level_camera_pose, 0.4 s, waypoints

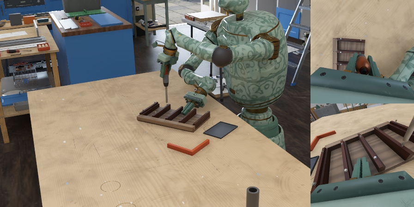R 101 815 1863, -63 46 -62, -70 1 71, 3. L 11 630 1933, -23 95 20, 66 0 76, 30. Base. Camera 1598, -2 38 93, 100 6 0
R525704716437546438430501571003 L503657733477595520566500576030 B500500500

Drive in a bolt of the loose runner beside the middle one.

R525705716437547438430501571007 L503659733477595520566500576020
